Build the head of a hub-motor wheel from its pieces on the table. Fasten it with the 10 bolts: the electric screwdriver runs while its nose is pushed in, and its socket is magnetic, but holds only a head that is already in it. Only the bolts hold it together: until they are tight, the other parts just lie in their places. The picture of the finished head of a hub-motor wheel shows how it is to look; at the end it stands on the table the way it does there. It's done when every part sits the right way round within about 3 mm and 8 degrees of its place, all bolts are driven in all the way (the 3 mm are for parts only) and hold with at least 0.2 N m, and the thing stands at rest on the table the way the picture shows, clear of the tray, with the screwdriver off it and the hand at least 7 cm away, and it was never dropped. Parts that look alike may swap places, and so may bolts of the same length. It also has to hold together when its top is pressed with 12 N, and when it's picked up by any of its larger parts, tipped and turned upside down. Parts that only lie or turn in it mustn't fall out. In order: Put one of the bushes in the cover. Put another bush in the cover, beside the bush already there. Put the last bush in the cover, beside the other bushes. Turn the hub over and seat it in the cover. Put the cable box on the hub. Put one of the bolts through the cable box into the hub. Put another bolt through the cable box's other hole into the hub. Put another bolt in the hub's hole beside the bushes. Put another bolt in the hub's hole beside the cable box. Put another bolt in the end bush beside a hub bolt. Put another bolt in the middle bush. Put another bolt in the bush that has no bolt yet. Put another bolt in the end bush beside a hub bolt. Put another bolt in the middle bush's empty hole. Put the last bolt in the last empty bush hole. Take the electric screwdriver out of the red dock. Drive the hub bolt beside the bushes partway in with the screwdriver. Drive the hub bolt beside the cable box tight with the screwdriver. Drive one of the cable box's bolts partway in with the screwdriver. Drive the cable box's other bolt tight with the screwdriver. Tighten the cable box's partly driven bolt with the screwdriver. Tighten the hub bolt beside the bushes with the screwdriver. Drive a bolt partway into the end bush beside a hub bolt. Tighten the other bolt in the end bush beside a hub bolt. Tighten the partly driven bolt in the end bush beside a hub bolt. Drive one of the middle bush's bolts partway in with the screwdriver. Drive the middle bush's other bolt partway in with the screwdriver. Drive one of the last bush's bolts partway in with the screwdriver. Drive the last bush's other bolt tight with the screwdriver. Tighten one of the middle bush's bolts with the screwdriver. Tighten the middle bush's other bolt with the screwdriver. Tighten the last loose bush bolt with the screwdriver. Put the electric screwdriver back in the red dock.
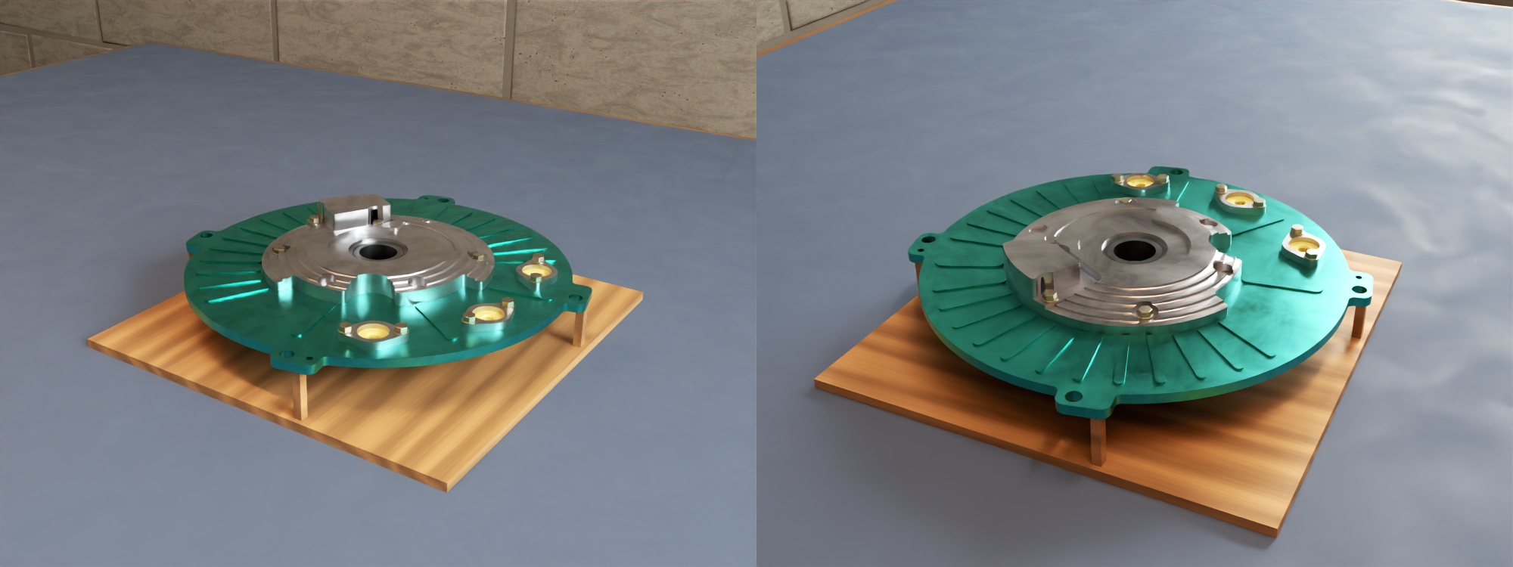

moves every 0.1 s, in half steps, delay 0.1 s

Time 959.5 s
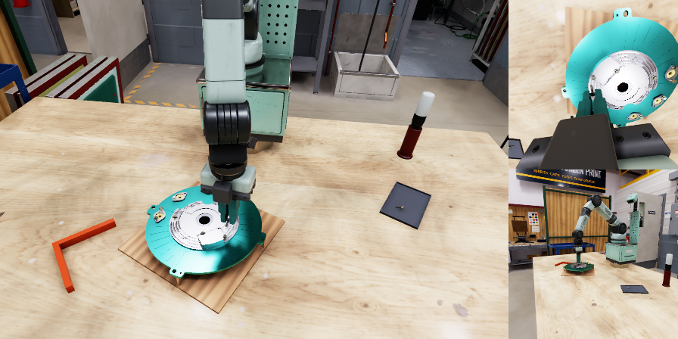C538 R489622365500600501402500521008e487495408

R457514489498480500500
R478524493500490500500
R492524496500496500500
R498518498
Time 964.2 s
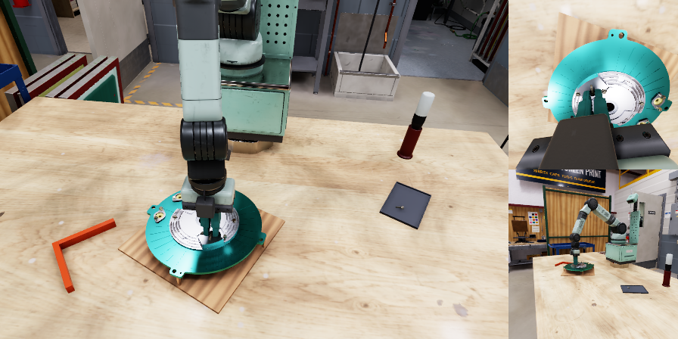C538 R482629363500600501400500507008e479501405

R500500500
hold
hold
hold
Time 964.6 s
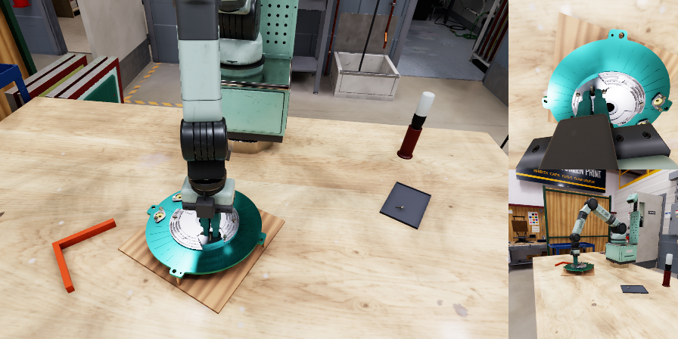C538 R481630363500600500400500507008e479501405

hold
hold
hold
hold
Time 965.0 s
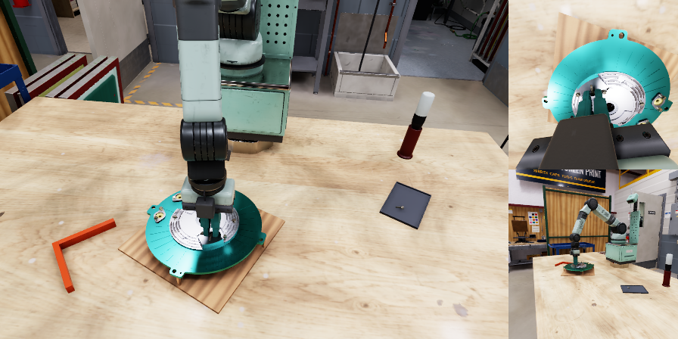C538 R481630363500600500400500507008e479501405

hold
hold
hold
hold
hold
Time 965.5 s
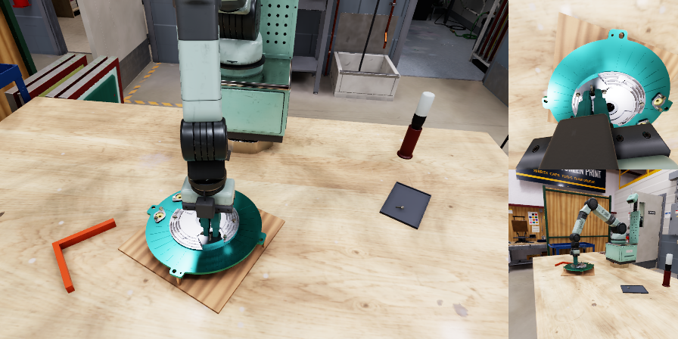C538 R481630363500600501400500507008e479501405

hold
hold
hold
hold
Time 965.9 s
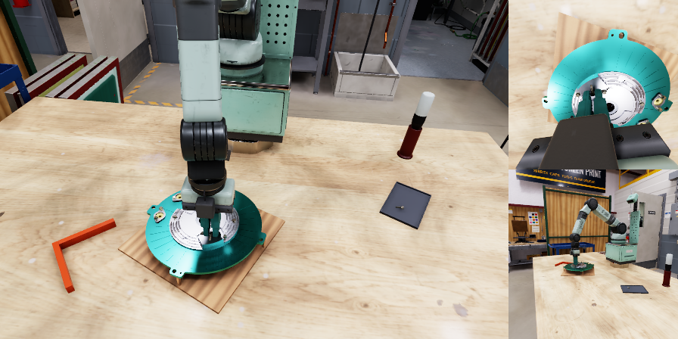C538 R481630363500600500400500507008e479501405

hold
R500500500500500500515
R500500500500500500504
hold
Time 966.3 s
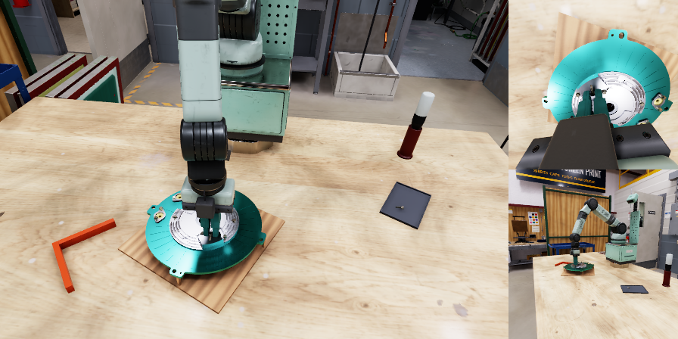C538 R481630363500600500400500507008e479501405

hold
hold
hold
hold
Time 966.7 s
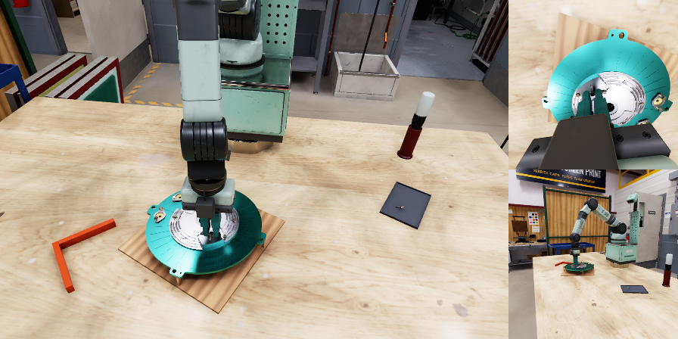C538 R481630363500600501400500507012e479501405

hold
hold
R500500498496500500500
R500498498488500501500
R500496496478500501500
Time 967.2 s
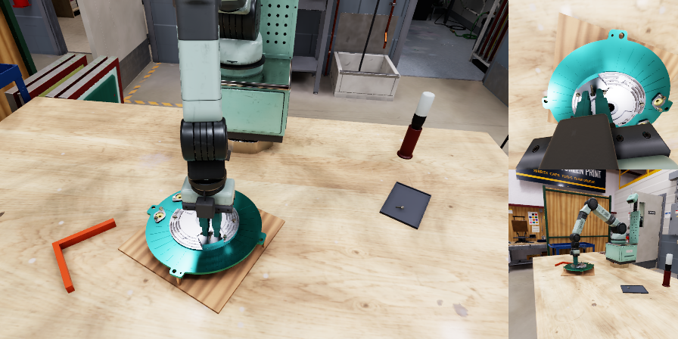C538 R481630363500600499400500507012e479500405

R500496494472500502500
R500496494468500504500
R502494494462500502500
R502492492458500503500
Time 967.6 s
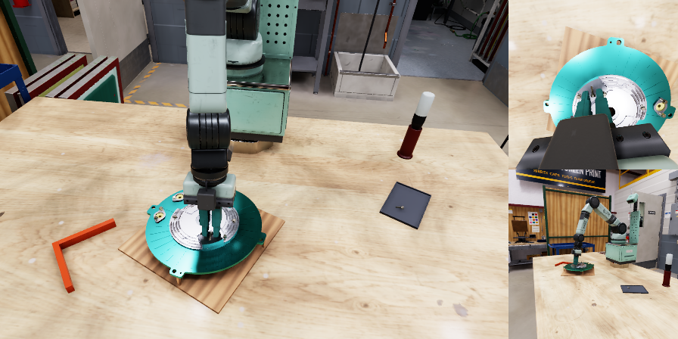C538 R481629361498598480400500507012e483497407

R500494492456500503500
R500496492454500503500
R500496492454500503500
R500496492456500505500
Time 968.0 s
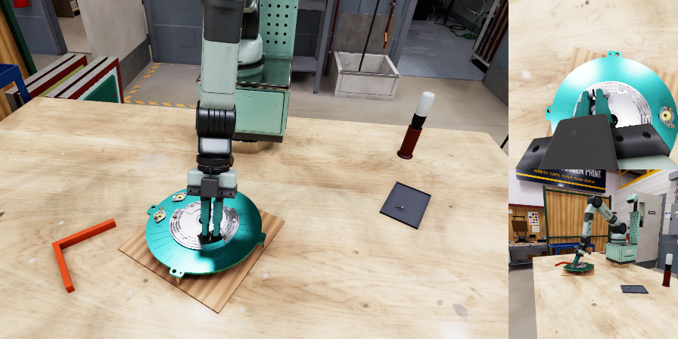C538 R482628360497586449400500507012e492498406

R500498494458500505500
R500498496462500502500
R500500496466500502500
R502500498472500502500
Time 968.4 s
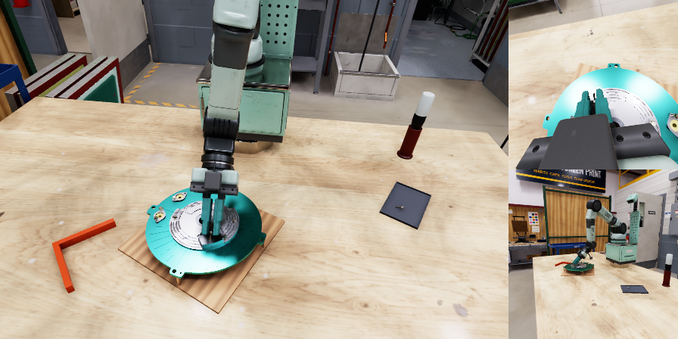C538 R481627358494567426400500507012e497507400

R502500500480500501500
R500500498488500501500
R500500498
hold
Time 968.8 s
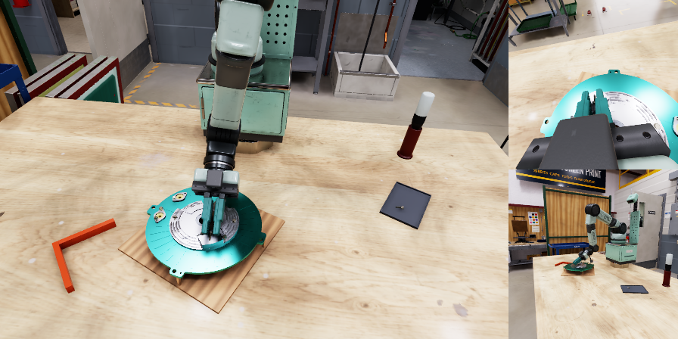C538 R481627358494554416400500507012e497515396

hold
hold
hold
hold
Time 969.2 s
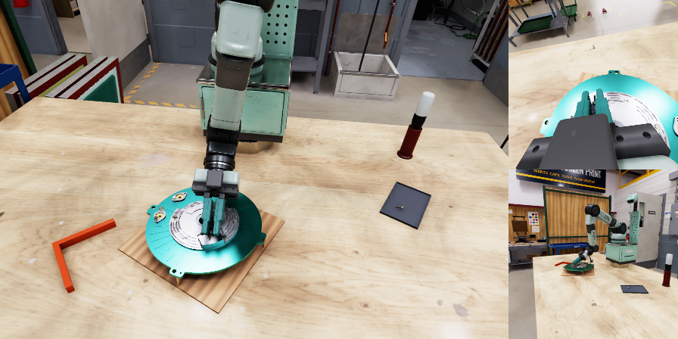C538 R481627358494554416400500507012e497515396

hold
hold
hold
hold
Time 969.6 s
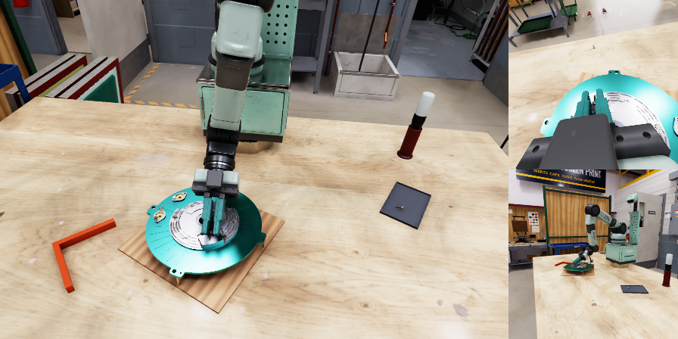C538 R481627358494554416400500507012e497515396

hold
hold
hold
hold
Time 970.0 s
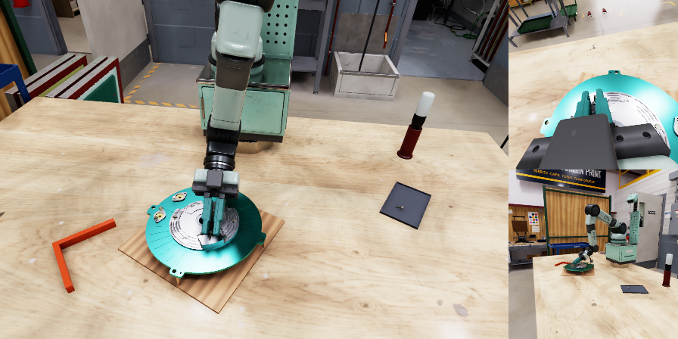C538 R481627358494554416400500507012e497515396

hold
hold
hold
R500502500500500500488
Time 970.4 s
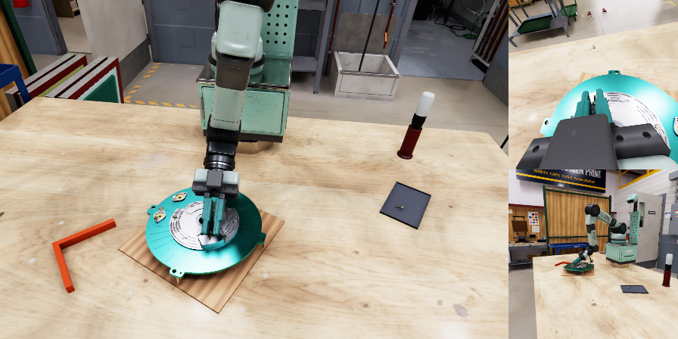C538 R481627358494554416400500507012e497515396

hold
hold
hold
hold
hold
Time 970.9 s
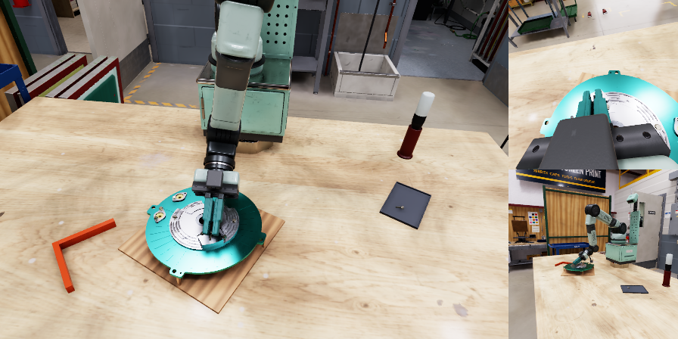C538 R481627358494554416400500507008e497515396

hold
hold
hold
hold
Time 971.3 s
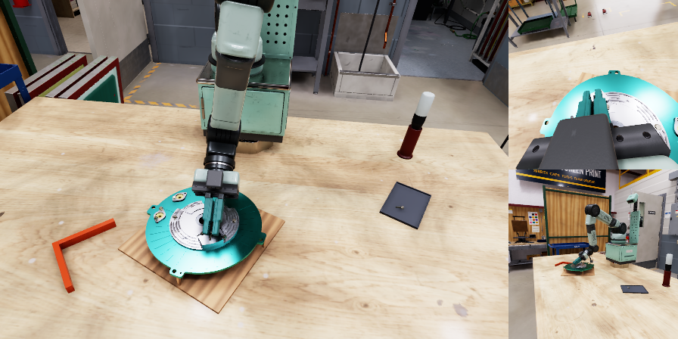C538 R481627358494554416400500507008e497515396

hold
hold
hold
hold
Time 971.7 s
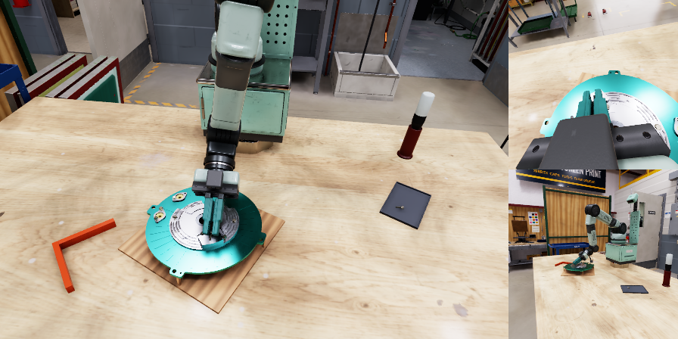C538 R481627358494554416400500507008e497515396

hold
hold
hold
hold
hold
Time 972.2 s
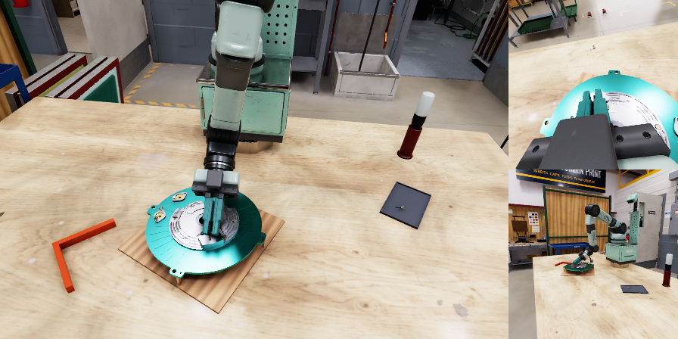C538 R481627358494554416400500507008e497515396

hold
hold
hold
hold
hold
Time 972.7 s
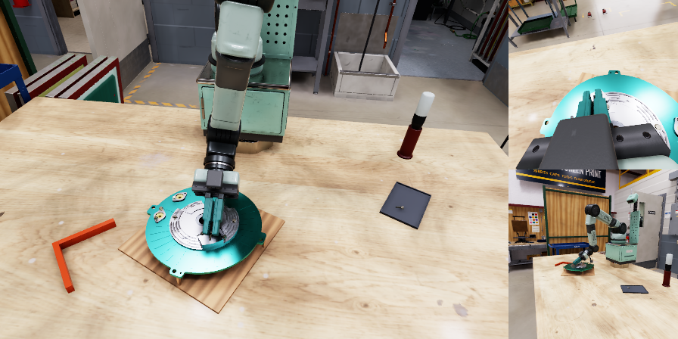C538 R481627358494554416400500507008e497515396

hold
hold
hold
hold
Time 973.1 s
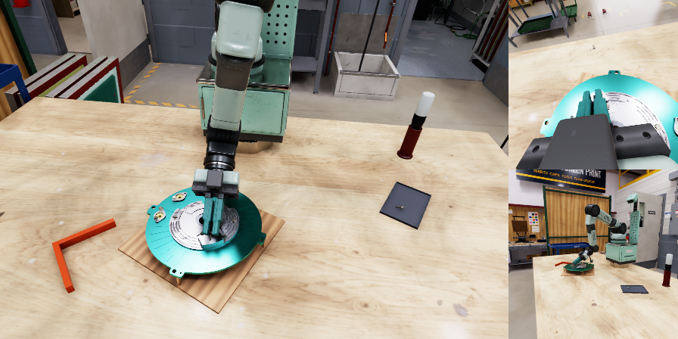C538 R481627358494554416400500507008e497515396

hold
hold
hold
hold
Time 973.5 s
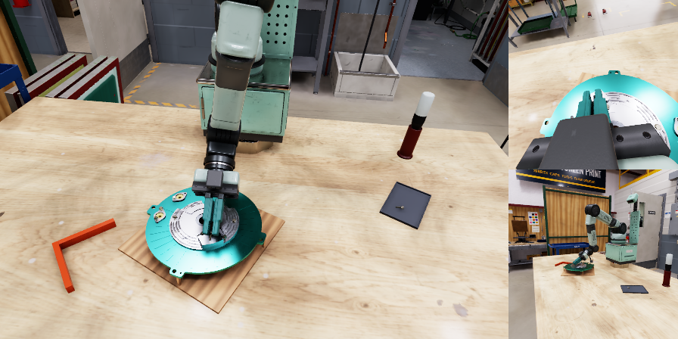C538 R481627358494554416400500507008e497515396

hold
hold
hold
hold
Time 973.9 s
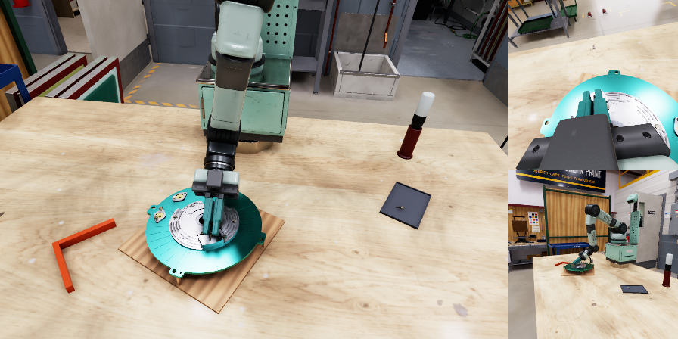C538 R481627358494554416400500507008e497515396

hold
hold
R500494500
R500480502
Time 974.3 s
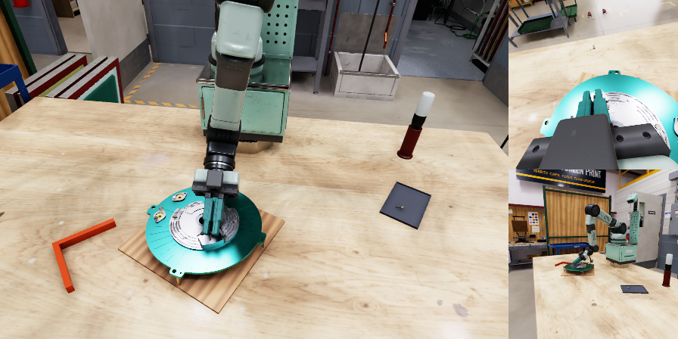C538 R481627358494554416400500507008e497515396

R497466510508496502500
R493456522522490505500
R488458537535486508500
R483470547541482512500
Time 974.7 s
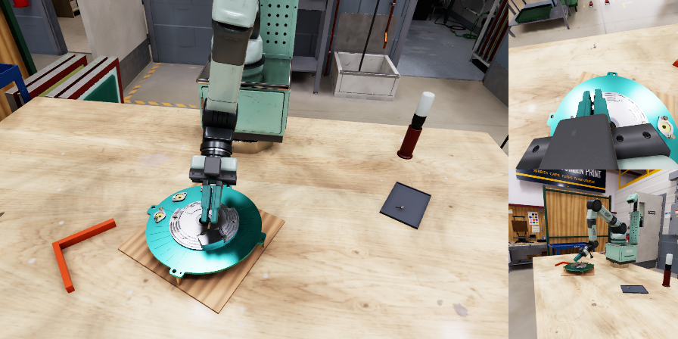C538 R480619362496563422400497502008e496505402

R481486551545478513500
R479498549547476513500
R479504545545476513500
R481506545543474515500
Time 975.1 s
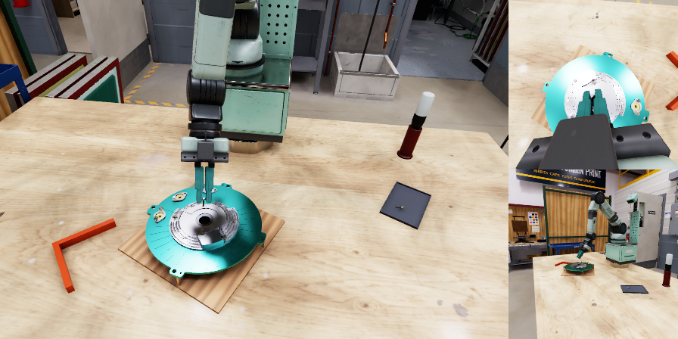C538 R476617372500584446402490484008e492488414

R481506545543472515500
R479506543543472515500
R478504539543472515500
R476502537543472517500
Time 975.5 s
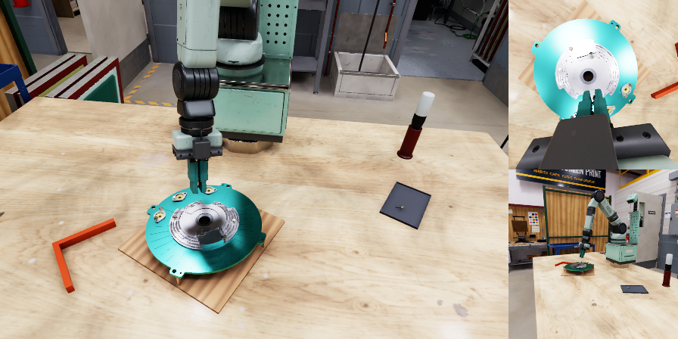C538 R472618382498597476409488460008e483483420

R476500533539472518500
R478504533539472516500
R482512529539476514500
R483522525535478514500
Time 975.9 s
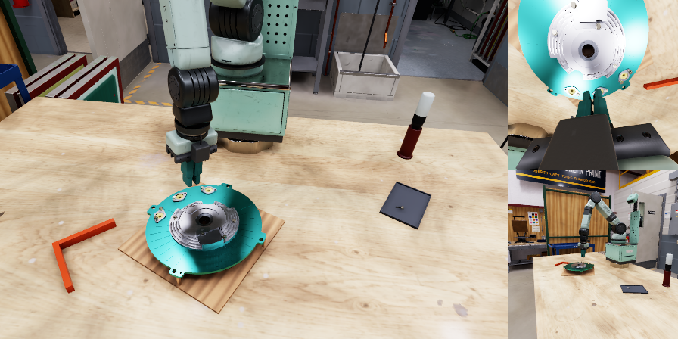C538 R467618390488599504421493439008e468485421

R487530521531482512500
R487536517527484512500
R489536511519488511500
R492534508514492507500
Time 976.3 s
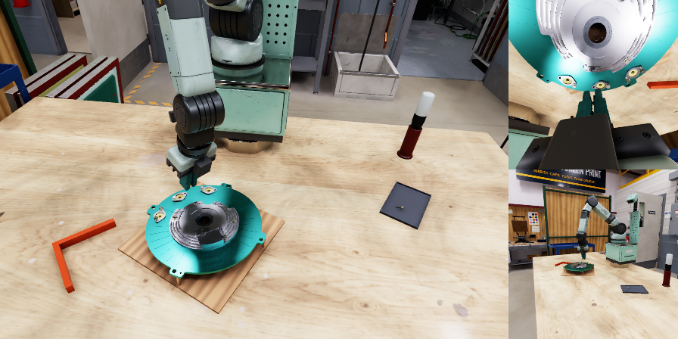C538 R464625394478595523431501428008e466493413

R496528504508496506500
R498520502502498502500
R500512500
hold
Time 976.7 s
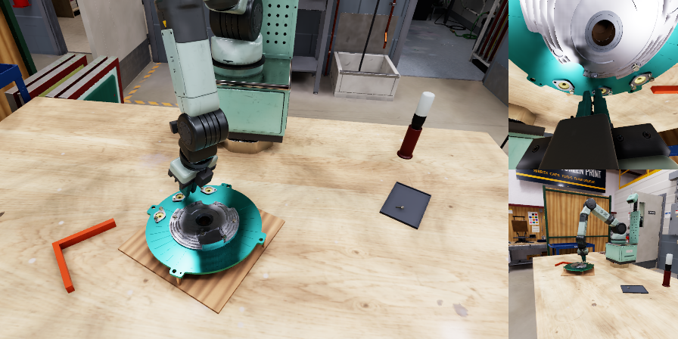C538 R463630395474593528433503426008e468500408

R500500500
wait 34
R500502500
R500504500
R500504502
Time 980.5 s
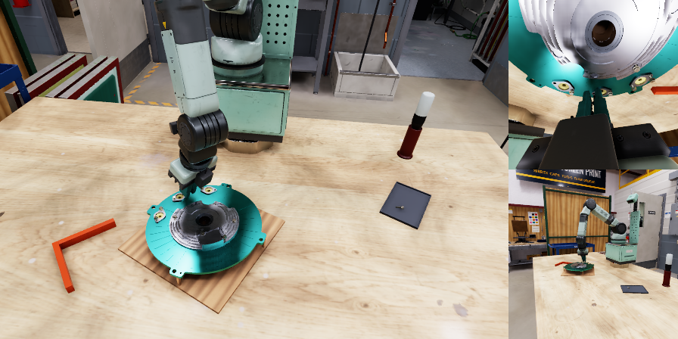C538 R463630395474593527433503426008e468500407

R500506502
R500506502
hold
R500504500
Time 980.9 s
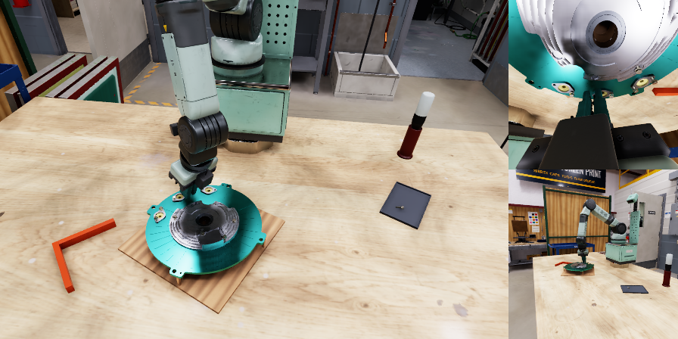C538 R463632395474593527433503426008e468501407

R498504500
R498504500
R500500500
hold
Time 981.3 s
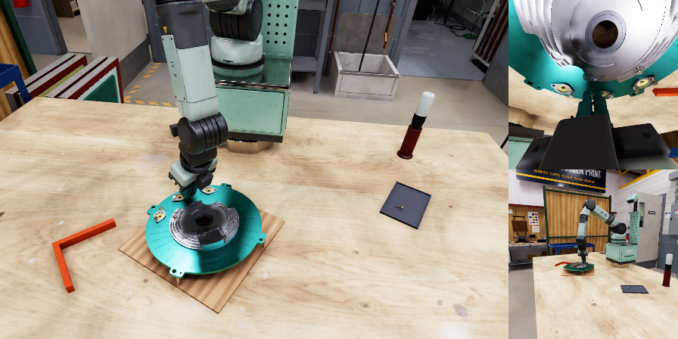C538 R463632395474593527433503426008e468501406

hold
hold
hold
hold
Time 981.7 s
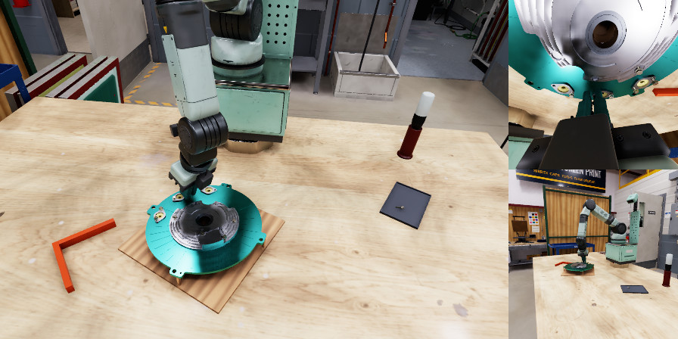C538 R463632395474593527433503426008e468501407

hold
hold
hold
hold
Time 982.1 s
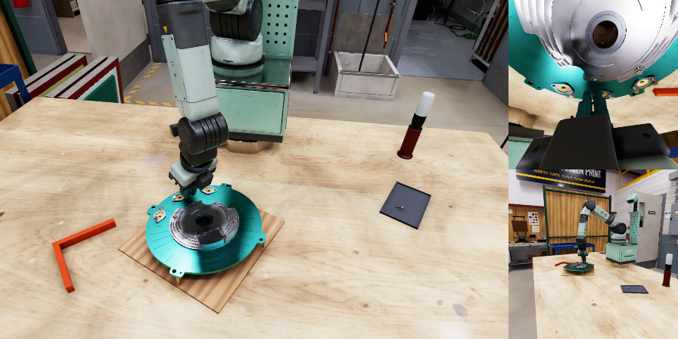C538 R463632395474593527433503426008e468501407

hold
hold
hold
R498502500
hold
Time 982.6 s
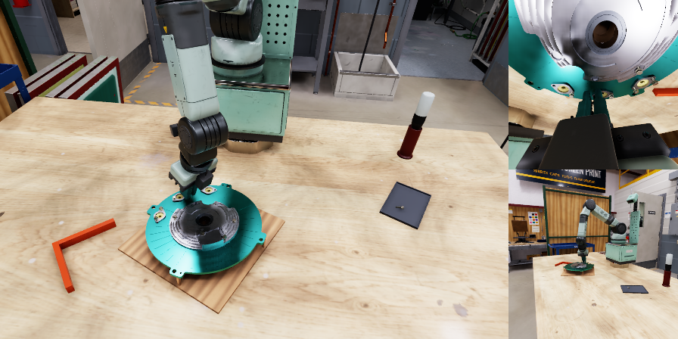C538 R463632395474593527433503426008e468501407

R500502498
R502502500
hold
hold
R500502502
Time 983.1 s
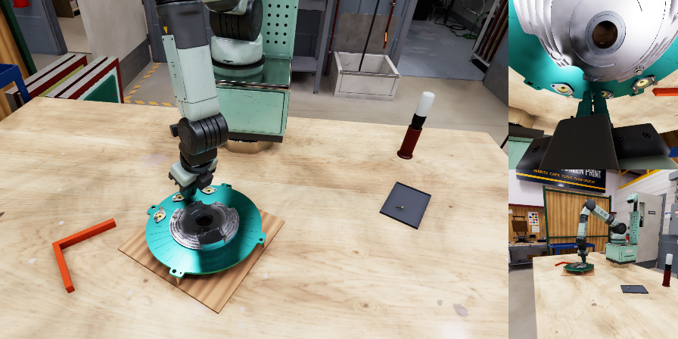C538 R463632395474593527433503426008e468501406

hold
hold
R498502502
R498502500
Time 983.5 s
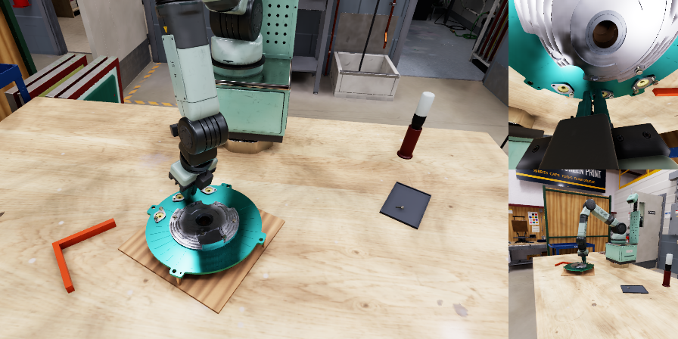C538 R463632395474593527433503426008e468501407

R498502498
hold
hold
R500502496
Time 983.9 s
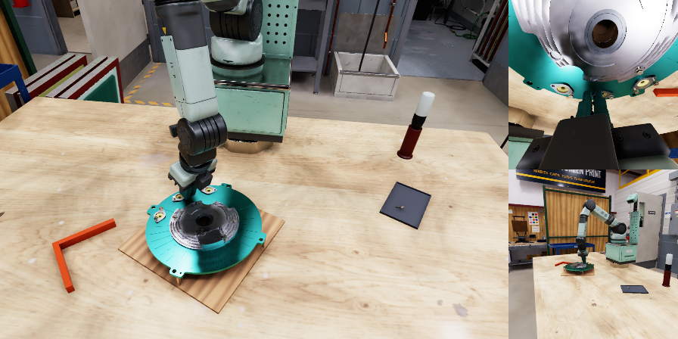C538 R463632395475593528433504426008e468502406

hold
R500502498
hold
R500500500
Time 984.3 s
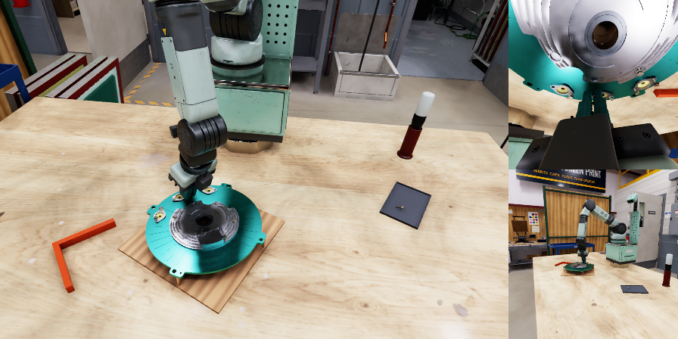C538 R463633395475593528433504426008e468502406

hold
hold
hold
hold
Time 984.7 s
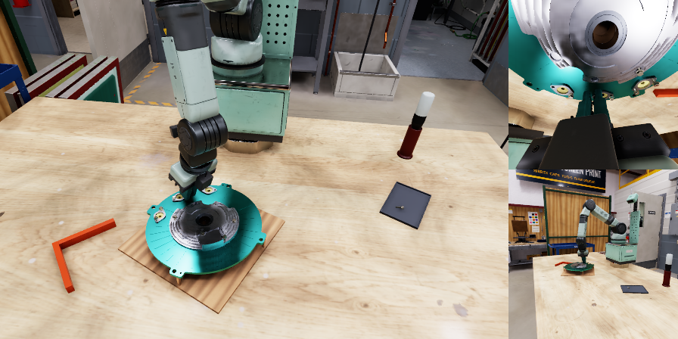C538 R463633395474593527433503426008e468502406

hold
Re548494493
hold
hold
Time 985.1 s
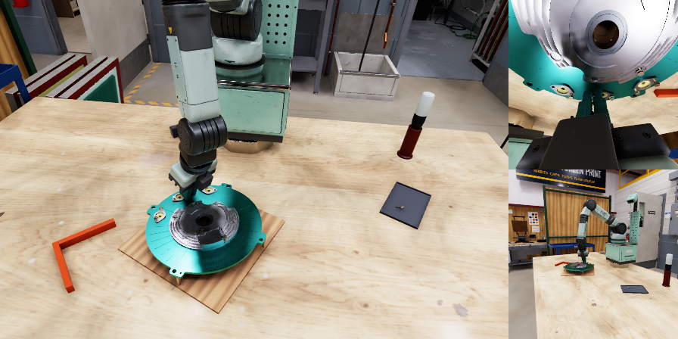C538 R463633395474593527433503426008e472501405

hold
hold
hold
R500502500
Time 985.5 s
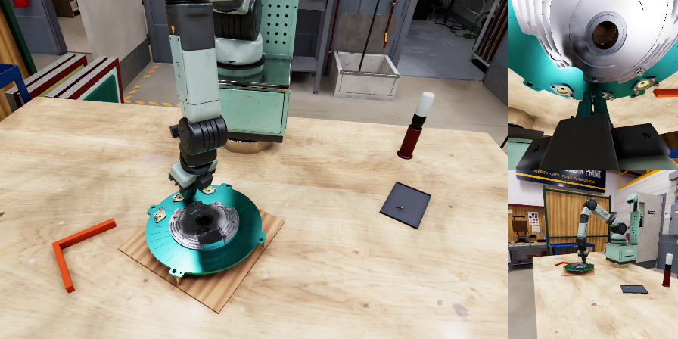C538 R463633395474593527433503426008e474501405

R500502498
R500502498
hold
hold
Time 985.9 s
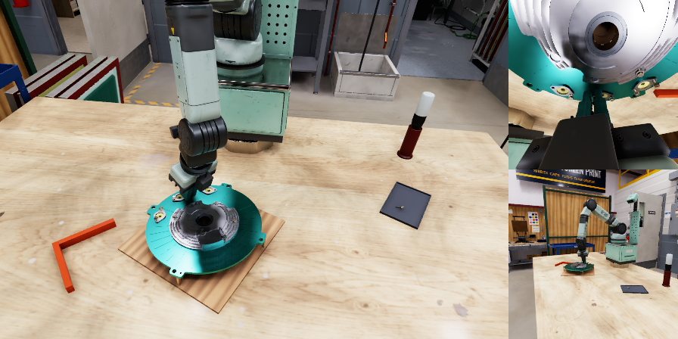C538 R463633395475593528433504426008e474501405

R500500498
hold
hold
hold
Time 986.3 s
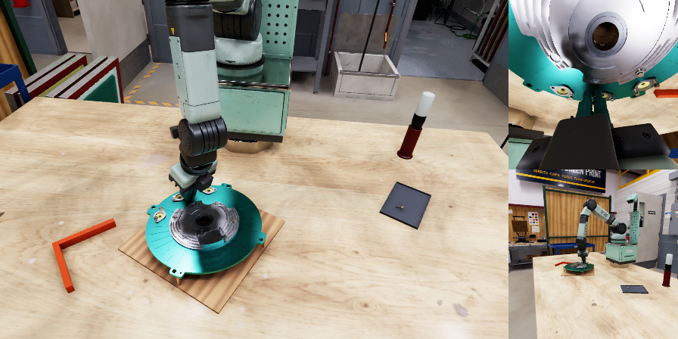C538 R463633395475593528433504426008e474501405

hold
hold
hold
hold
